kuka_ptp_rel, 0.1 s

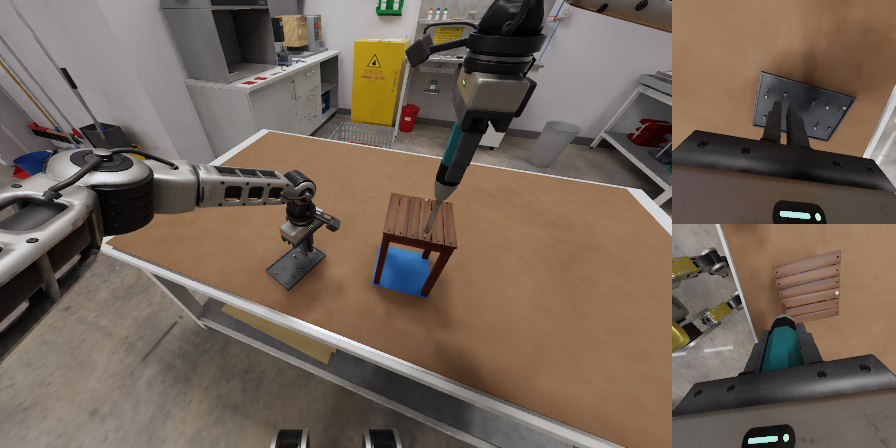R joints 114 42 -91 100 -70 102 -14, 422 -176 359, 0 0 -100, 96 -28 0, 34. L joints 84 13 -114 65 -84 65 -76, 521 81 42, 0 0 -100, -79 61 0, 9. Torso joints 413. Base. Head 0 44. Camera 122 0 529, 72 0 -70, 0 -100 0

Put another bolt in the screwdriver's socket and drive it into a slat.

R: GRIP(1.1)
L: PTP_REL {A1 -0.40, A2 -0.17, A3 -0.09, A4 -0.38, A5 -0.14, A6 -0.28, A7 -0.10}
L: GRIP(9.4)
